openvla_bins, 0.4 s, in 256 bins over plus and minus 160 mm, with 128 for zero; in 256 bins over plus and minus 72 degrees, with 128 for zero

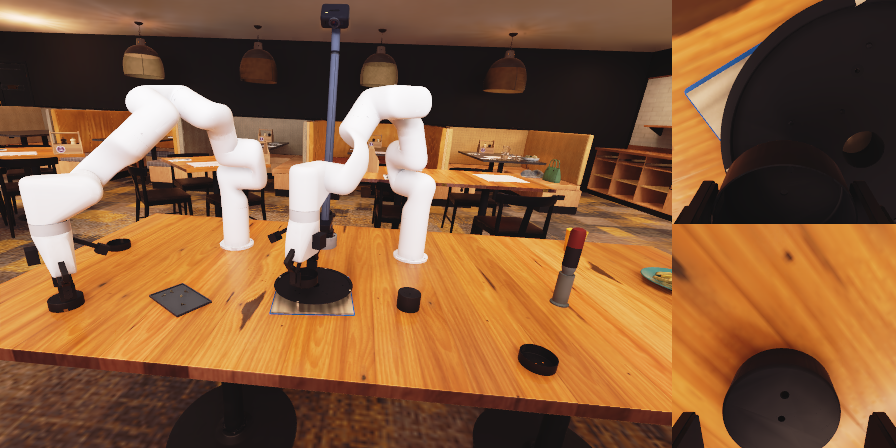R -681 161 847, -4 95 30, 72 24 -66, 89. L -85 129 886, -4 95 31, 46 -25 85, 73. Camera 488, 4 -95 -30

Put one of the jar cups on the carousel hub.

128 128 128 128 128 128 255 119 143 138 128 137 130 181
